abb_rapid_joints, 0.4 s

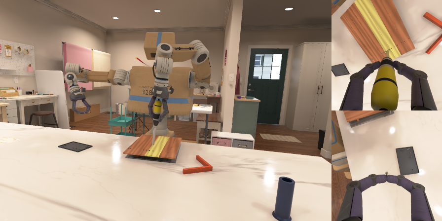R joints 125 92 -110 120 -76 25 145, 311 -386 153, 19 48 -86, 93 -37 0, 0, tips 0 -7 129, 0 7 130. L joints 124 0 -127 65 -63 51 42, 463 108 202, -9 -13 -99, 42 89 -16, 25, tips 0 21 145, 0 -20 146. Torso joints 424. Base. Camera 1320 360 378, -96 -24 -16, -24 97 4
T_ROB_R: MoveAbsJ [125.2,91.9,-109.9,119.5,-76.2,24.6,145.4], vmax, fine, tool0;
T_ROB_R: g_MoveTo 0.0;
T_ROB_R: Set_thumb [0.0,-7.1,129.5];
T_ROB_R: Set_index [0.0,6.5,129.9];
T_ROB_L: MoveAbsJ [124.1,0.4,-126.9,65.0,-63.5,51.4,41.7], vmax, fine, tool0;
T_ROB_L: g_MoveTo 24.8;
T_ROB_L: Set_thumb [0.0,21.2,145.2];
T_ROB_L: Set_index [0.0,-20.2,146.4];
Set_torso [424.3];
Set_base [0.0,0.0,0.0];

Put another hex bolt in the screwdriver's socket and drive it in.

T_ROB_R: MoveAbsJ [122.2,97.5,-112.8,121.6,-65.8,27.3,143.9], vmax, fine, tool0;
T_ROB_R: Set_thumb [0.0,-5.5,129.0];
T_ROB_R: Set_index [0.0,2.0,126.9];
T_ROB_L: MoveAbsJ [130.6,-7.6,-125.6,67.7,-66.9,51.8,41.8], vmax, fine, tool0;
T_ROB_L: g_MoveTo 9.7;
T_ROB_L: Set_thumb [0.0,-1.3,135.5];
T_ROB_L: Set_index [0.0,13.4,129.8];
